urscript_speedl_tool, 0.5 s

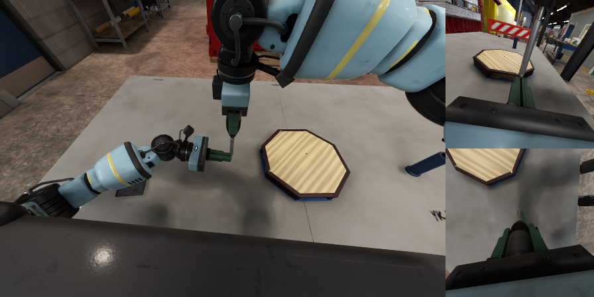R 27 263 268, 1 100 1, -9 1 -100, 36. L 17 421 269, 99 14 -8, -7 -1 -100, 2. Base. Head 5 54. Camera 534, 0 81 59, 100 0 0

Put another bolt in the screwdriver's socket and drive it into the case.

speedl(in_tool([-0.002, 0.002, 0.005, 0.00, 0.00, 0.00]), a=5) # right
rq_move(255) # right
speedl(in_tool([0.002, -0.001, 0.000, 0.00, 0.00, 0.00]), a=5) # left
rq_move(255) # left
set_base([0.000, 0.000, 0.000])
set_head([0.00, 0.00])
